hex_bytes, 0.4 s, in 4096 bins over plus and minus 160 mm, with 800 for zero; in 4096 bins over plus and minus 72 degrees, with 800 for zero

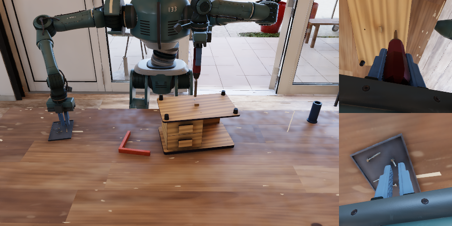R -483 727 1090, 0 100 0, 100 0 5, 12. L 113 410 1056, 0 100 -1, 2 1 100, 31. Base. Camera 753, 0 53 85, 100 0 0

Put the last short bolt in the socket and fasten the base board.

8017F580F801801806E4D8078017C2800800800FFF800800800
